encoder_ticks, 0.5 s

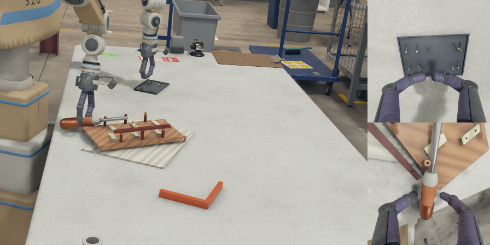R joints 95 -8 -130 95 -64 3 -82, 323 -144 40, 1 -26 -96, 5 -96 26, 46, tips 0 -32 146, 0 31 147. L joints 91 55 -122 97 -58 -4 -143, 353 410 30, 0 0 -100, -8 -100 0, 9, tips 0 13 130, 0 -12 130. Torso joints 508. Base. Camera 999 -1784 739, -20 91 -36, 96 25 9
3133,1961,572,3124,1314,2086,1114,46,0,-32,146,0,31,147,3084,2670,655,3148,1392,2004,417,9,0,13,130,0,-12,130,508,0,0,2048

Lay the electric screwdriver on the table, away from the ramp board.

3131,1960,570,3122,1316,2084,1114,25,0,-20,143,0,15,142,3084,2671,655,3148,1392,2004,416,9,0,13,130,0,-13,130,508,0,0,2048
